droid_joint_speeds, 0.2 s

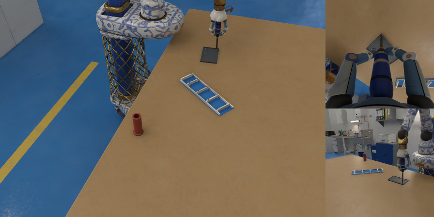R joints -6 26 -9 123 12 32 54, 443 2 125, 1 5 -100, 39 -92 -4, 20, tips 0 -17 146, 22 10 146, -10 8 145. Torso joints 544. Base. Camera 668 -1549 1056, -24 67 -71, 94 33 -1

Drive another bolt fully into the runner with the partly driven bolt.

[1.52, -0.15, 0.91, 0.50, 1.15, -0.44, -1.79, 0.87, 0.000, 0.000, 0.000, 0.000, 0.000, 0.000, 0.000, 0.000, 0.000, 0.000, 0.000, 0.000, 0.00]
